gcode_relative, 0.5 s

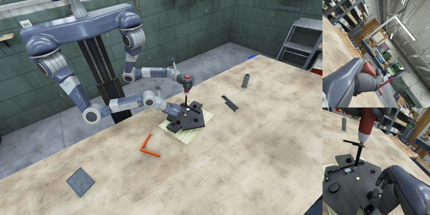R 368 273 125, -13 23 -96, 65 75 9, 1, tips 17 35 106, 18 59 108, 6 43 74, -10 41 66, -22 39 59. L 383 341 325, 75 -65 10, -65 -76 -6, 0, tips 36 -64 103, 19 -34 73, 5 -33 73, -9 -29 69, -20 -28 67. Base. Camera 941 -76 829, -67 30 -68, 50 86 -12

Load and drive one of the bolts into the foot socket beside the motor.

T1 G91 G1 X5.5 Y78.3 Z-4.5 A-11.6 B-6.2 C10.3 S1.2
T2 G91 G1 X-7.6 Y71.6 Z-28.7 A3.0 B-1.5 C5.1 S0.5
T2 M100 (ring) 0.0 0.0 -1.0
